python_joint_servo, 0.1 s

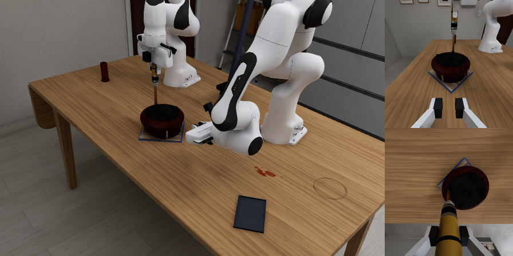R joints 24 -10 16 140 2 49 38, 414 -62 268, 3 0 -100, 0 100 0, 29. L joints -38 19 26 146 71 76 18, 439 248 144, 0 -98 -19, -100 0 0, 18. Camera 1236 1090 859, -57 -63 -53, -75 66 3
right.servo_j([0.426, -0.181, 0.276, 2.450, 0.041, 0.854, 0.672])
right.gripper.move(0.029)
left.servo_j([-0.669, 0.334, 0.454, 2.556, 1.245, 1.323, 0.319])
left.gripper.move(0.018)

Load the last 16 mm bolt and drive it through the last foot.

right.servo_j([0.426, -0.175, 0.276, 2.459, 0.043, 0.836, 0.671])
right.gripper.move(0.000)
